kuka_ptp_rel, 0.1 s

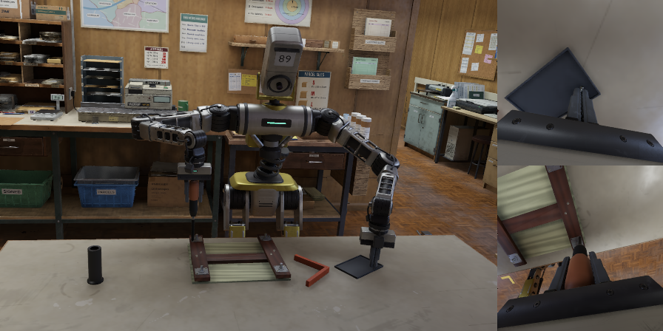R joints 66 75 -67 120 86 -93 43, 361 -320 952, -1 1 -100, 0 -100 -1, 34. L joints 55 43 -70 73 -113 78 -168, 499 297 775, 0 0 -100, 27 96 0, 2. Torso joints 423. Base. Camera 1874 -373 1515, -95 15 -28, 14 99 6

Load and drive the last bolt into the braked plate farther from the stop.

R: PTP_REL {A1 -0.05, A2 -0.15, A3 -0.07, A4 -0.14, A5 -0.10, A6 0.06, A7 0.00}
R: GRIP(24.7)
L: PTP_REL {A1 -0.31, A2 -0.23, A3 2.00, A4 0.53, A5 0.30, A6 1.94, A7 1.30}
L: GRIP(0.0)
